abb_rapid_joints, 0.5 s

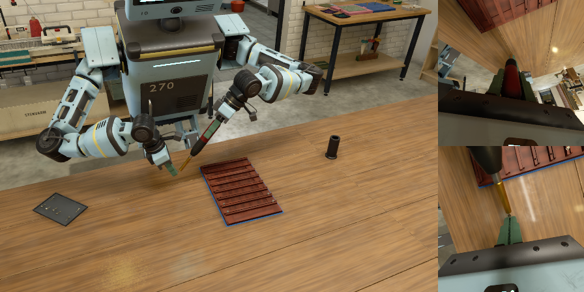R joints 69 40 -56 126 -115 85 -15, 392 -95 825, 3 40 -92, 100 -8 0, 2. L joints 101 41 -72 123 -86 66 -48, 403 33 962, -6 -61 -79, 82 -48 31, 30. Torso joints 398. Base. Camera 1350 -306 1604, -76 30 -57, 36 93 1
T_ROB_R: MoveAbsJ [68.6,39.9,-56.2,125.6,-114.9,85.2,-15.1], vmax, fine, tool0;
T_ROB_R: g_MoveTo 1.6;
T_ROB_L: MoveAbsJ [101.0,41.1,-71.6,122.5,-85.8,66.4,-48.1], vmax, fine, tool0;
T_ROB_L: g_MoveTo 30.5;
Set_torso [398.0];
Set_base [0.0,0.0,0.0];

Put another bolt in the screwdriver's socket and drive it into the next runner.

T_ROB_R: MoveAbsJ [69.1,38.8,-56.1,125.5,-114.8,85.6,-14.2], vmax, fine, tool0;
T_ROB_R: g_MoveTo 0.1;
T_ROB_L: MoveAbsJ [100.9,41.2,-71.5,122.6,-85.7,66.2,-48.2], vmax, fine, tool0;
T_ROB_L: g_MoveTo 0.3;
Set_base [-0.1,0.1,0.0];
